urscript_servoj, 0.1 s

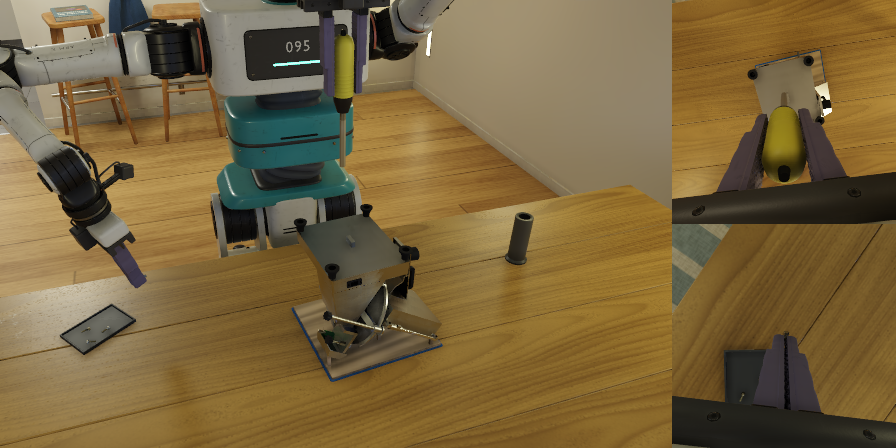R joints 98 85 -116 114 -80 74 -93, 321 -362 105, -13 24 -96, 89 46 0, 2. L joints 129 10 -91 77 -54 104 -108, 401 11 462, 1 0 -100, -2 100 0, 34. Torso joints 380. Base. Camera 1229 -258 753, -81 25 -53, 30 96 0
servoj([1.7165, 1.4902, -2.0294, 1.9877, -1.3994, 1.2840, -1.6233]) # right
rq_move(252) # right
servoj([2.2489, 0.1808, -1.5837, 1.3446, -0.9369, 1.8110, -1.8851]) # left
rq_move(188) # left
set_torso([0.380])
set_base([0.000, 0.000, 0.0000])

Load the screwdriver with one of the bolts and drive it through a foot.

servoj([1.7121, 1.4137, -1.9786, 1.9210, -1.1824, 1.3073, -1.6264]) # right
rq_move(254) # right
servoj([2.2501, 0.1808, -1.5827, 1.3431, -0.9359, 1.8125, -1.8854]) # left
rq_move(208) # left
set_base([0.000, 0.000, 0.0002])
